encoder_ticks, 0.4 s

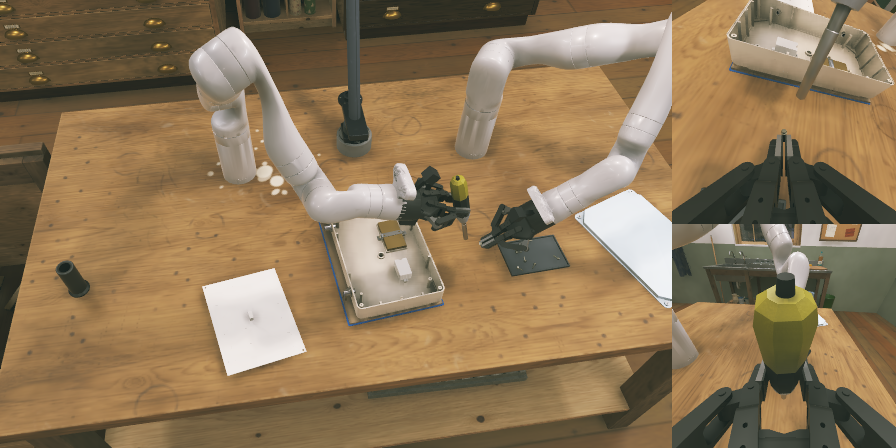R joints 9 48 -24 111 -98 50 -20, 422 148 208, -6 95 -30, 100 7 2, 33. L joints -55 61 -46 115 -10 35 103, 424 259 59, 0 -76 -65, -95 -19 23, 2. Camera 1148 -214 1131, -61 8 -79, 14 99 0
2154,2592,1774,3307,934,2612,1823,33,1425,2746,1522,3355,1929,2449,3217,2

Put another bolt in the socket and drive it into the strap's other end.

2153,2591,1774,3307,934,2613,1822,24,1372,2874,1453,3340,1975,2459,3359,0
